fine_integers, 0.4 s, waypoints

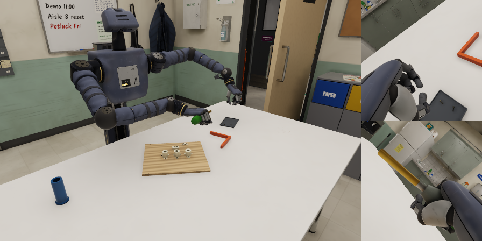R 586 136 162, 58 17 -80, 66 48 58, 0, tips 37 65 102, 19 34 73, 6 33 73, -9 29 70, -21 28 68. L 448 534 137, 3 -17 -98, -99 15 -6, 3, tips 18 -34 107, 18 -60 108, 6 -43 74, -10 -40 66, -21 -40 60. Camera 1186 -616 624, -66 63 -41, 69 73 0
58643,13580,16220,12688,22926,6198,0,3699,6503,10224,1950,3431,7257,568,3318,7264,-870,2869,6960,-2086,2756,6787,44794,53377,13718,19796,-23171,2342,266,1767,-3406,10667,1836,-5996,10770,648,-4347,7435,-961,-3991,6563,-2104,-3952,5962

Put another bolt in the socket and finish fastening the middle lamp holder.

58597,13556,16337,12693,22949,6145,0,3452,7133,9866,2142,4431,5661,531,4210,5459,-987,3967,4660,-2174,3882,4709,44558,53382,13749,24180,-19034,2758,259,1767,-3370,10666,1833,-5985,10761,569,-4359,7431,-964,-3986,6559,-2093,-3952,5975
